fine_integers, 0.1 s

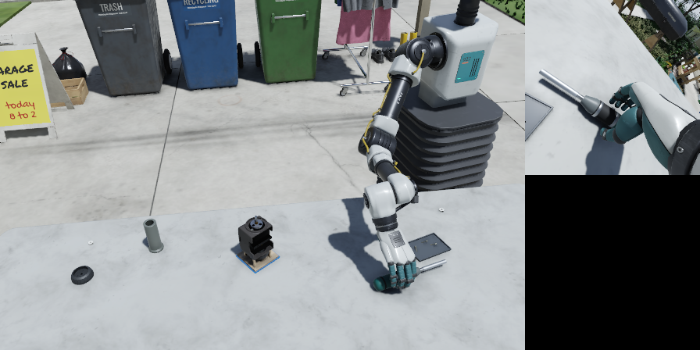R 578 -491 794, 0 0 -100, 99 12 0, 53, tips 14 13 125, 21 81 125, 4 81 126, -13 81 121, -28 83 109. Base. Camera 1316 -1018 1750, -79 18 -58, 26 96 -6
57787,-49085,79406,20827,23518,5,5294,1446,1281,12460,2113,8070,12537,405,8081,12561,-1281,8062,12140,-2787,8318,10923,0,0,0

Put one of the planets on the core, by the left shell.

57809,-49036,81889,20836,23527,16,5296,1453,1291,12462,2114,8077,12548,409,8088,12557,-1276,8155,12141,-2773,8231,10902,-2,7,1
